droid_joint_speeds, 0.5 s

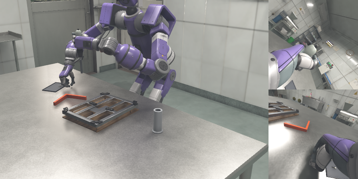R joints 46 60 -40 116 47 -47 38, 460 -188 7, -6 27 -96, 97 22 0, 1, tips 17 35 106, 18 59 108, 6 43 74, -10 41 66. L joints 66 32 -26 108 99 -40 50, 523 -1 353, -25 -97 5, -97 25 -3, 0, tips 35 -65 103, 20 -39 67, 5 -38 66, -10 -35 61. Torso joints 385. Base. Camera 1412 1287 636, -67 -65 -35, -69 72 -1

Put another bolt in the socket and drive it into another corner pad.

[-0.02, -0.04, -0.02, -0.05, -0.03, 0.03, -0.02, 0.99, 0.000, 0.000, 0.000, 0.000, 0.000, 0.000, 0.000, 0.000, 0.000, 0.000, 0.000, 0.000, 0.00, 0.00, 0.00, 0.00, 0.00, 0.00, 0.00, 1.00, 0.000, 0.000, 0.000, 0.000, 0.000, 0.000, 0.000, 0.000, 0.000, 0.000, 0.000, 0.000, 0.000, 0.000, 0.000, 0.000]
